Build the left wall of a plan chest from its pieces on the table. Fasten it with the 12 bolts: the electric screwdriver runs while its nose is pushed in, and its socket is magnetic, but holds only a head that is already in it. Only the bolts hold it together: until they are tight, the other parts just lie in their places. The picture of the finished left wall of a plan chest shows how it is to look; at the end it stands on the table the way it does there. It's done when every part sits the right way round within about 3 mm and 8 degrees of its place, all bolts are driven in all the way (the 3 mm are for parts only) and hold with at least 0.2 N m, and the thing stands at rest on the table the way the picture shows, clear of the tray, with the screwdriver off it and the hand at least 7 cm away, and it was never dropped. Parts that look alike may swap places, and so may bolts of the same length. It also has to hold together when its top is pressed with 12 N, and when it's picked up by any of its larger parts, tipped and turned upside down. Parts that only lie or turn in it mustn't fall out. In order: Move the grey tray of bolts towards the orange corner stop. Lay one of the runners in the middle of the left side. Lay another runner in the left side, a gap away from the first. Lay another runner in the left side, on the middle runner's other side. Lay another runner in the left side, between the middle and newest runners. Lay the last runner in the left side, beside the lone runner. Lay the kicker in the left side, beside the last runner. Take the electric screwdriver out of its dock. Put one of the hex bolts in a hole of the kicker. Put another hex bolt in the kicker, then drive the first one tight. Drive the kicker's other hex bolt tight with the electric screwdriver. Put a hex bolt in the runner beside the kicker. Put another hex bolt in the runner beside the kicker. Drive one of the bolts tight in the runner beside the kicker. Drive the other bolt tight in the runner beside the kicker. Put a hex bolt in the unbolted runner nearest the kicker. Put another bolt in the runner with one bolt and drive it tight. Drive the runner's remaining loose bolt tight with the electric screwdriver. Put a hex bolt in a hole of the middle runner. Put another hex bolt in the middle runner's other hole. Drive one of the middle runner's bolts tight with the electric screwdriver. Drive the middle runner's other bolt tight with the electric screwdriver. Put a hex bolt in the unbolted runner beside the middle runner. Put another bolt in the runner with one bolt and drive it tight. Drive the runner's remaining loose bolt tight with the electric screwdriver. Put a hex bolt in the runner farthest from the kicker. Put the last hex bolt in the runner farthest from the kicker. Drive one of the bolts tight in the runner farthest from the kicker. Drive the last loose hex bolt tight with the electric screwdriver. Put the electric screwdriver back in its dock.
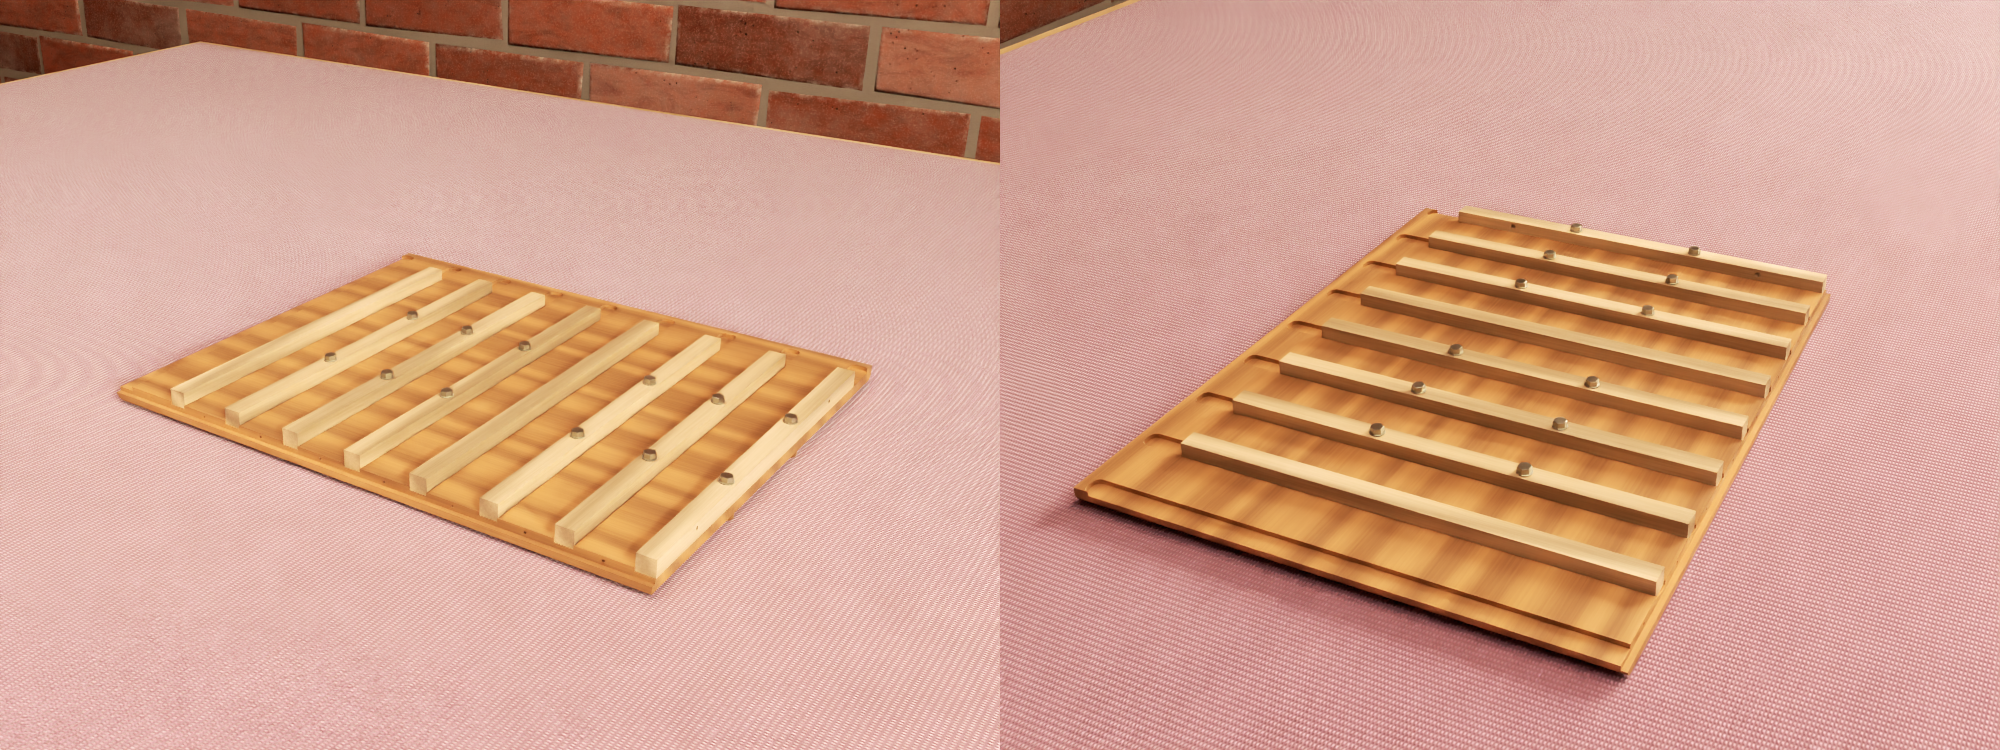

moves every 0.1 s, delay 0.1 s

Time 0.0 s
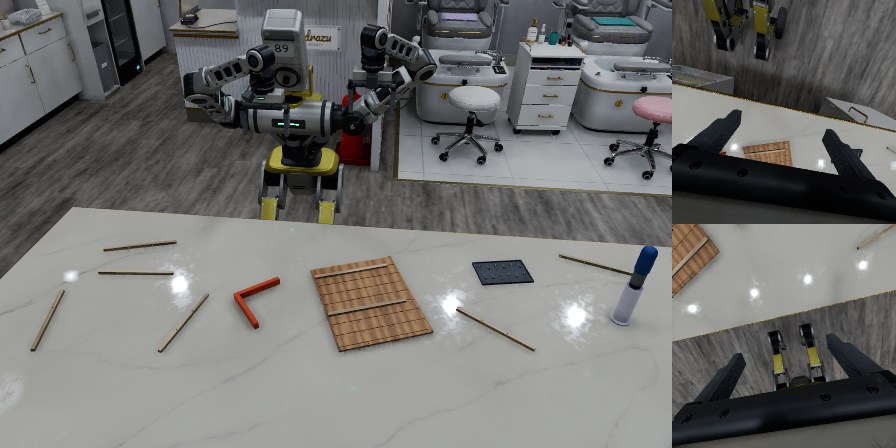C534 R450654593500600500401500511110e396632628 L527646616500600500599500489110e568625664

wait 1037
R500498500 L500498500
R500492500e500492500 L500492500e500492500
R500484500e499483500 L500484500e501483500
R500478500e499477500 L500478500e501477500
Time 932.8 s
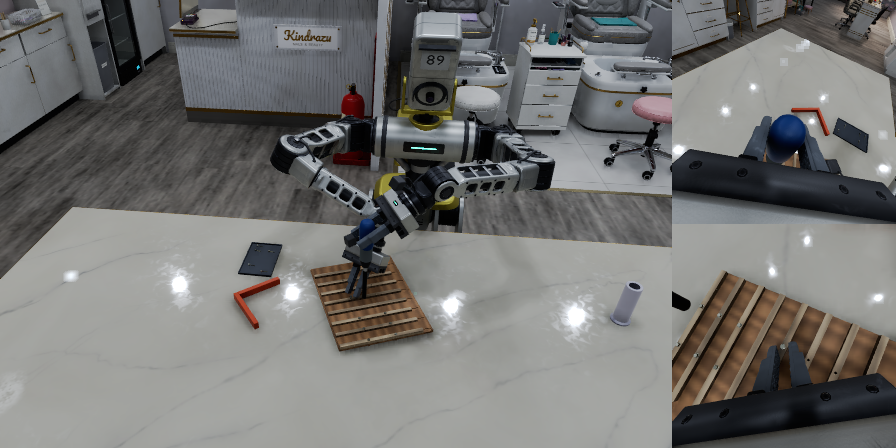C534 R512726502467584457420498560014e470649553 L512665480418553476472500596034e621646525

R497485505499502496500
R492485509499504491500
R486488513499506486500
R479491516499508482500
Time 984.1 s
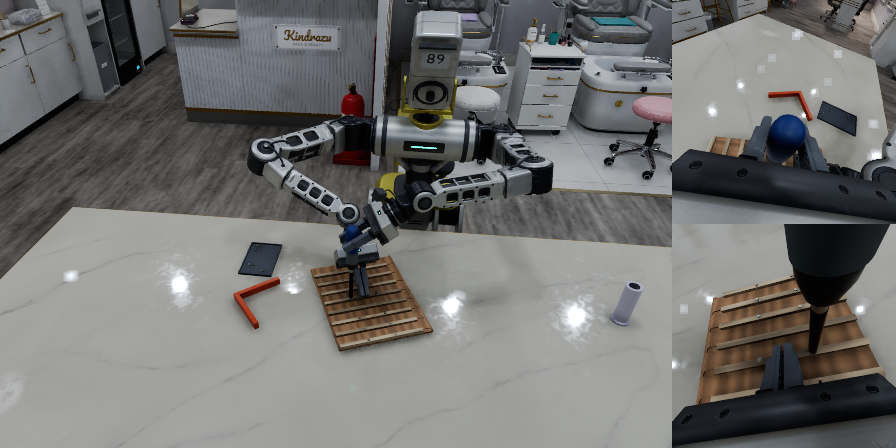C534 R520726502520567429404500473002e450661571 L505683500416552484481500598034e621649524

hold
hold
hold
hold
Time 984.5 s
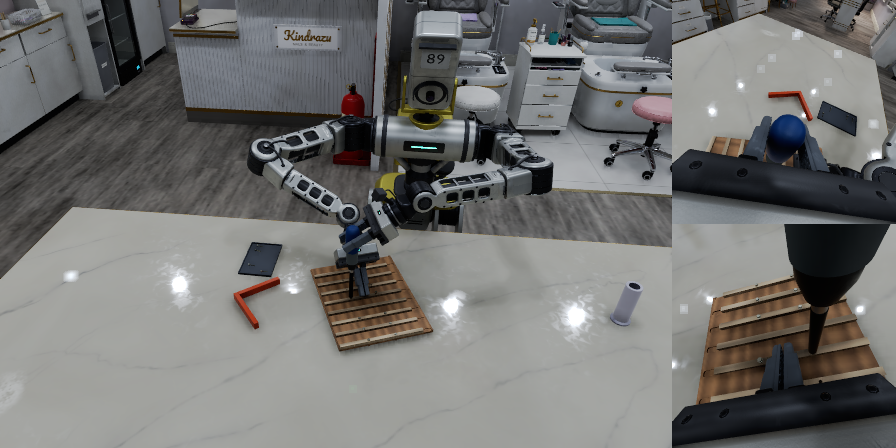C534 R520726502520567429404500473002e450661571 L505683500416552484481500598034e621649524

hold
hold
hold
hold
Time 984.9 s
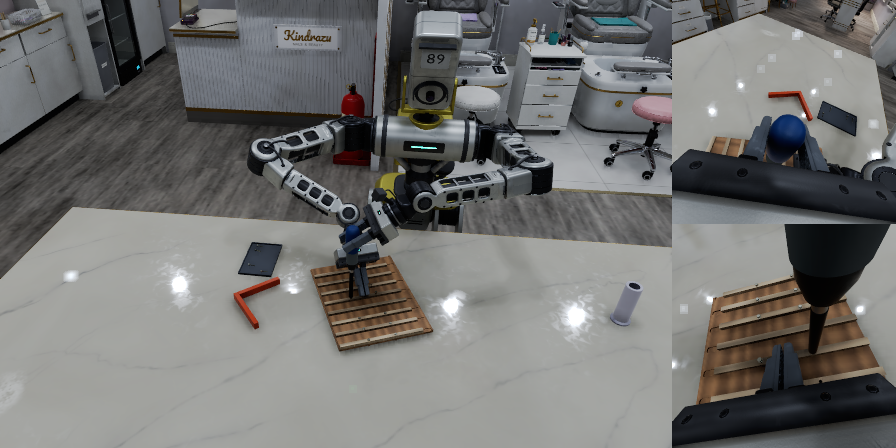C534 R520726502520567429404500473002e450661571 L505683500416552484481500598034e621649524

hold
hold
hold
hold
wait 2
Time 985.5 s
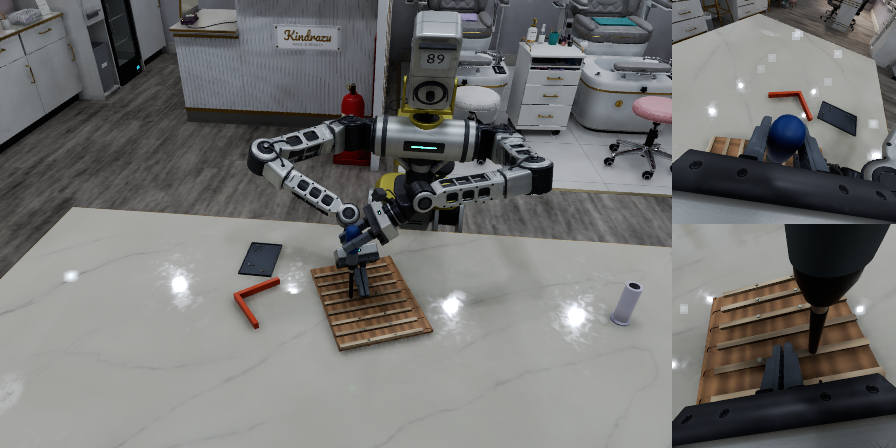C534 R520726502520567429404500473002e450661571 L505683500416552484481500598034e621649524

hold
hold
hold
hold
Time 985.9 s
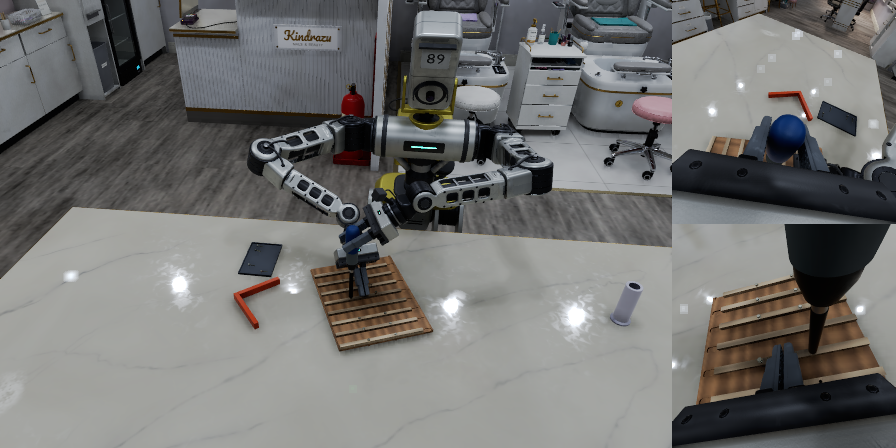C534 R520726502520567429404500473002e450661571 L505683500416552484481500598034e621649524

hold
hold
hold
hold
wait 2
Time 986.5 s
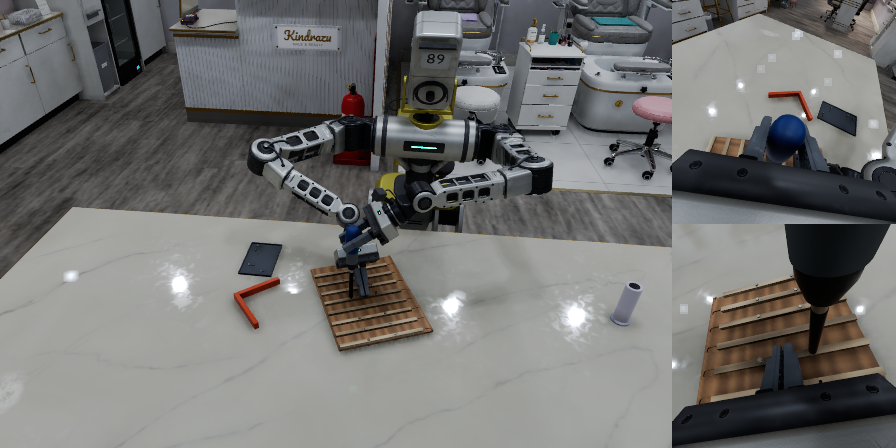C534 R520726502520567429404500473002e450661571 L505683500416552484481500598034e621649524

hold
hold
hold
hold
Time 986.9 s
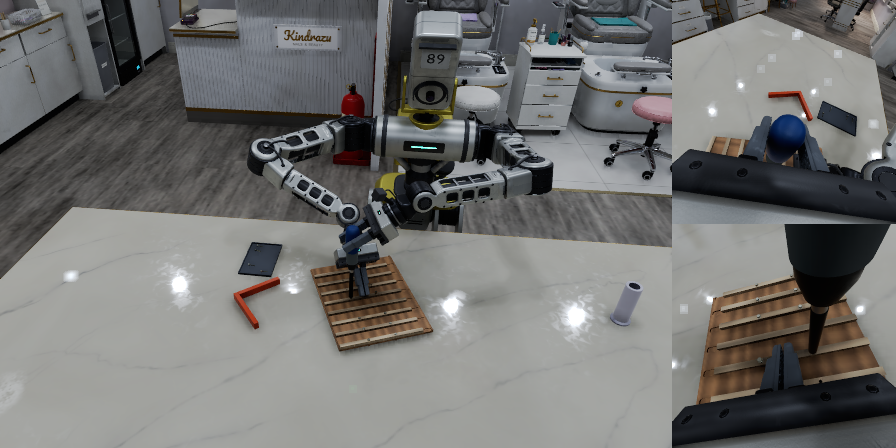C534 R520726502520567429404500473002e450661571 L505683500416552484481500598034e621649524

hold
hold
hold
L500505500
hold
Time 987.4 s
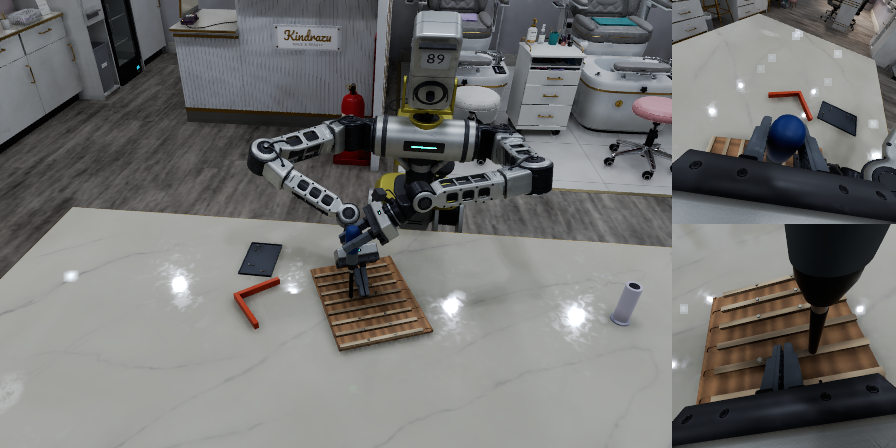C534 R520726502520567429404500473002e450661571 L505683500416552484481500598034e621649524

hold
hold
L500506499
hold
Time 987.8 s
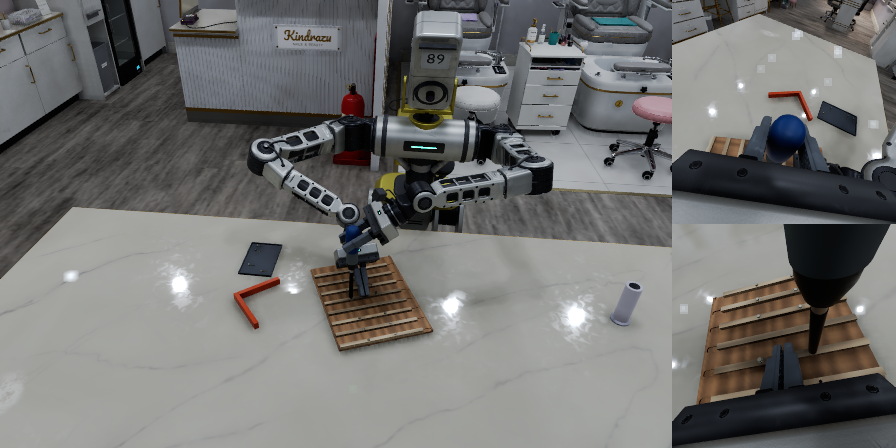C534 R520726502520567429404500473002e450661571 L505683500416552484482500598034e621649524

hold
L500506499
hold
hold
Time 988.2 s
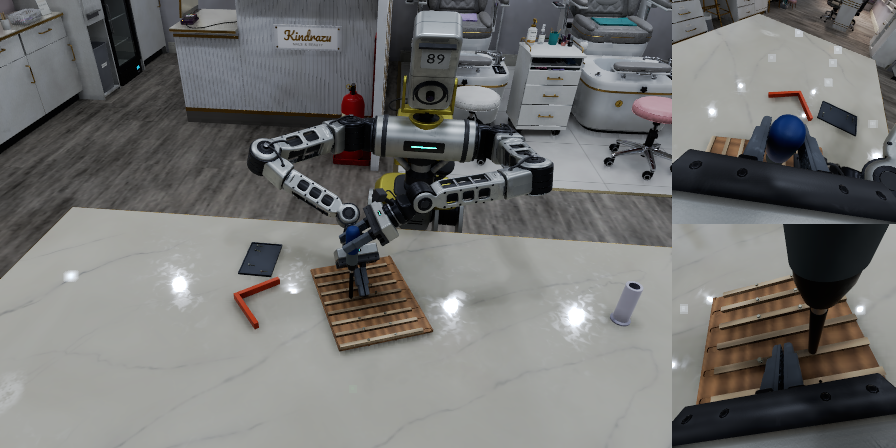C534 R520726502520567429404500473002e450661571 L505683500416552484481500598034e621649524

hold
hold
hold
hold
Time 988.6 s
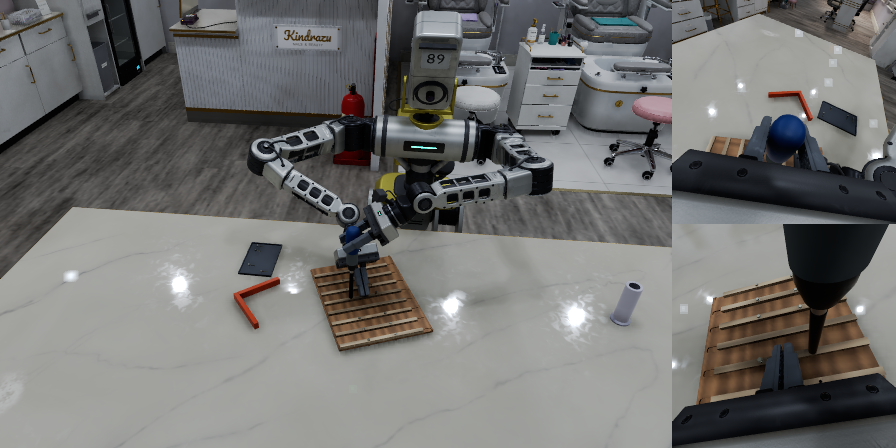C534 R520726502520567429404500473002e450661571 L505683500416552484481500598034e621649524

hold
hold
hold
hold
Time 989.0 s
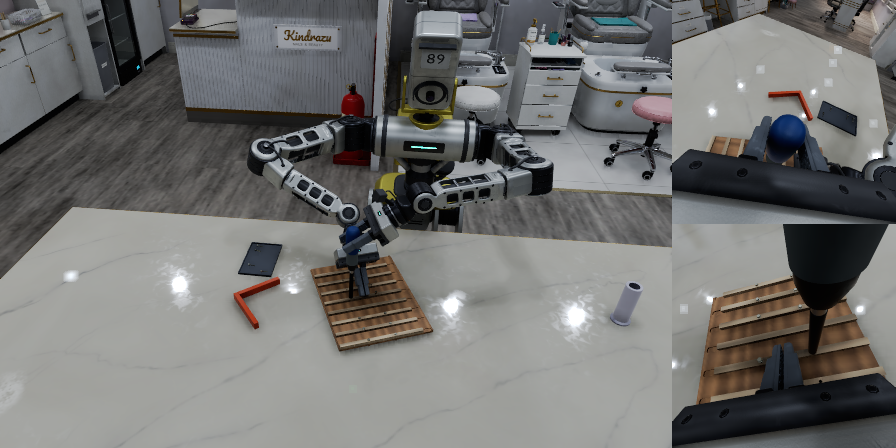C534 R520726502520567429404500473002e450661571 L505683500416552484481500598034e621649524

hold
hold
L499505500
L499506500
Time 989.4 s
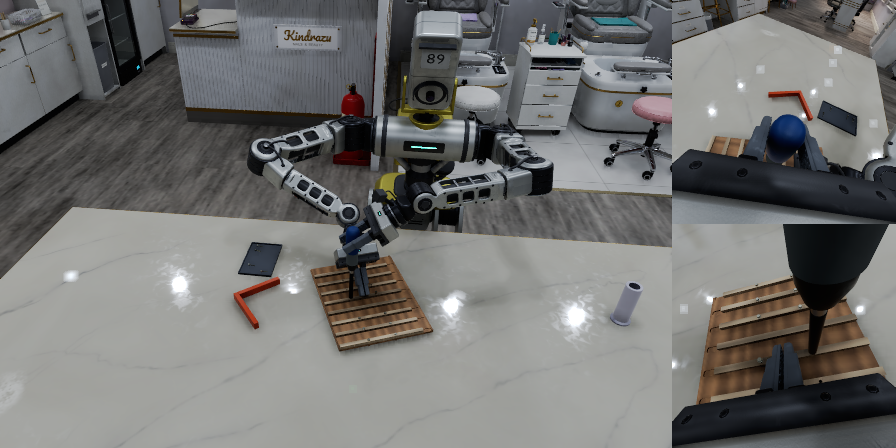C534 R520726502520567429404500473002e450661571 L505683500416552484481500598034e621649524

L499506499
L499506499
hold
hold
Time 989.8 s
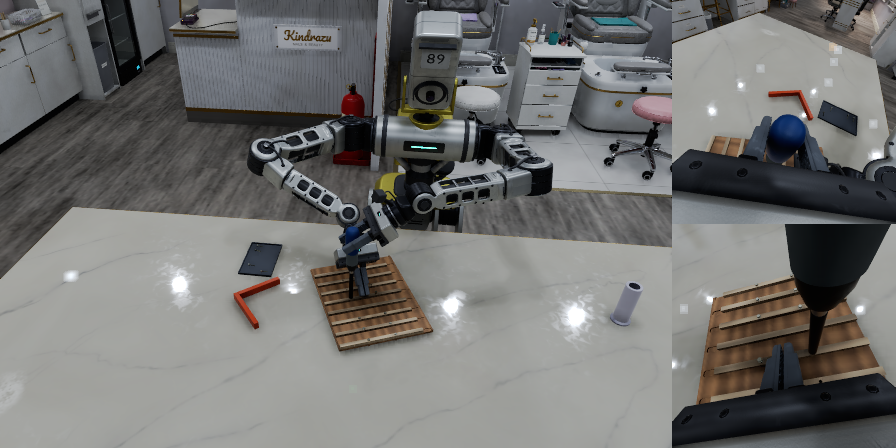C534 R520726502520567429404500473002e450661571 L505684500416553484481500598034e621649524

hold
hold
L500506500
hold
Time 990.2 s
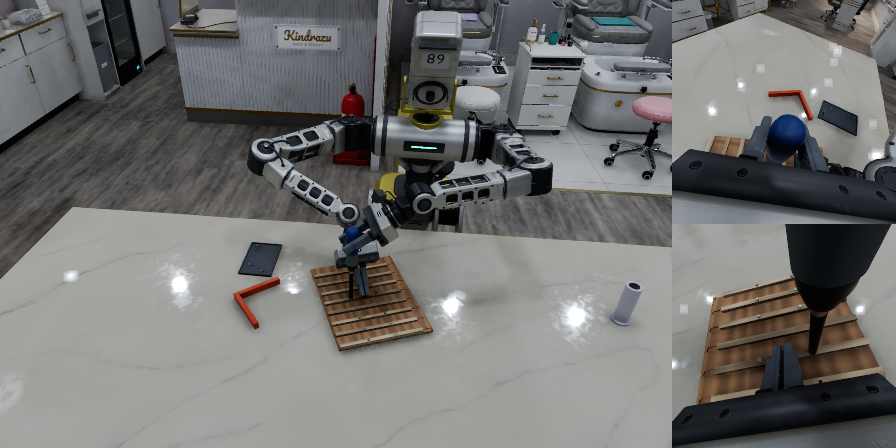C534 R520726502520567429404500473002e450661571 L505684500416552484481500598034e621649524

hold
L500505499
hold
hold
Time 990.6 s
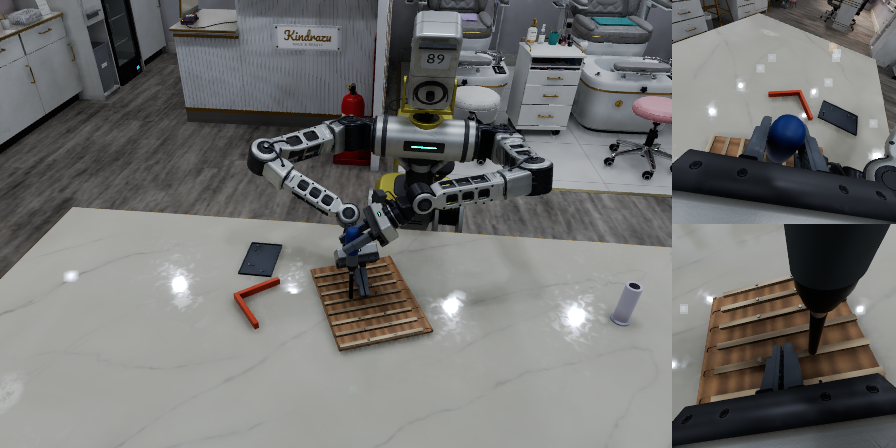C534 R520726502520567429404500473002e450661571 L505684500416552484482500598034e621649524

hold
hold
L500506499
hold
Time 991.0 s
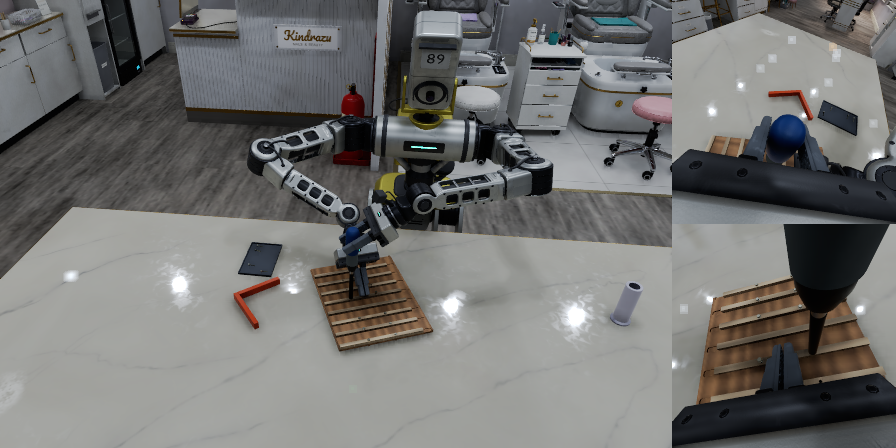C534 R520726502520567429404500473002e450661571 L505684500416552484481500598034e621649524

hold
hold
hold
L500506499
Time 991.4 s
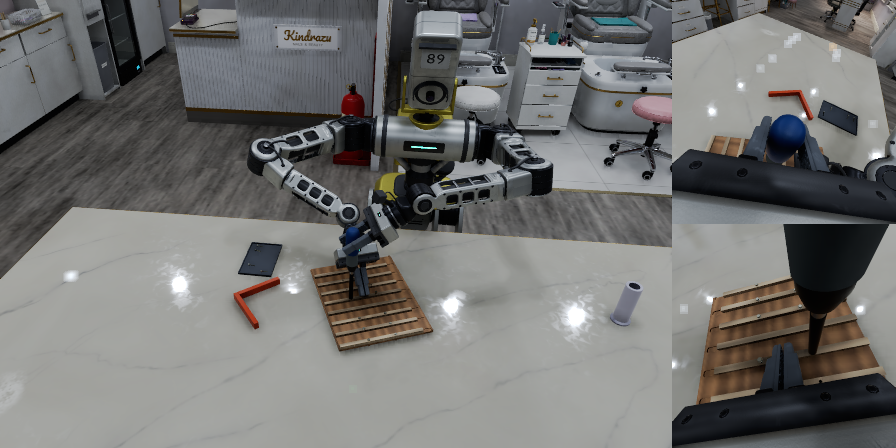C534 R520726502520567429404500473002e450661571 L505684500416552484481500598034e621649524

hold
hold
hold
hold
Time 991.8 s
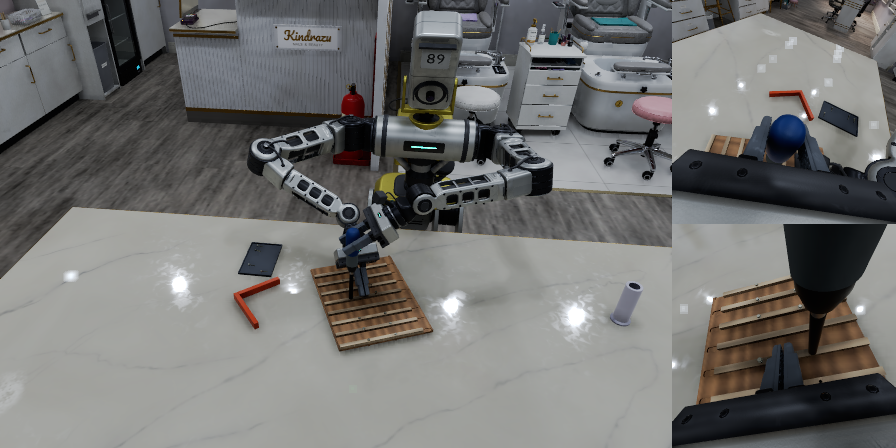C534 R520726502520567429404500473002e450661571 L505684500416552484481500598034e621649524

hold
hold
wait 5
L500505499
L500503498
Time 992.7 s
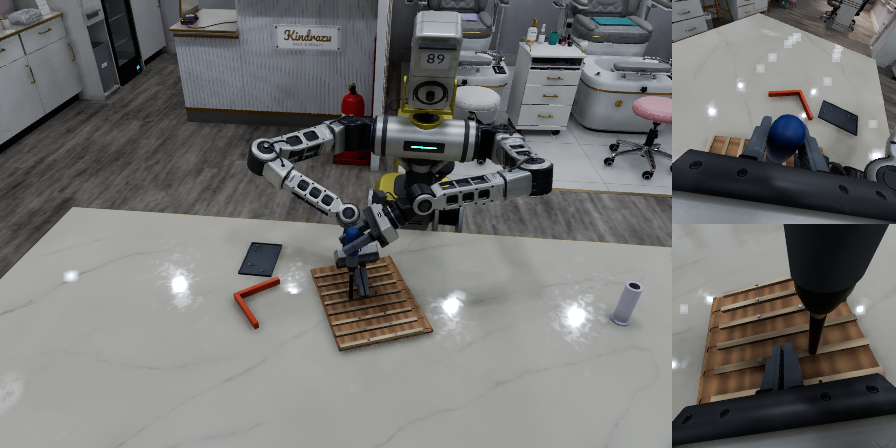C534 R520726502520567429404500473002e450661571 L505684500416552484481500598034e621650524

L500499498
L500494499
L503488497
L509481493
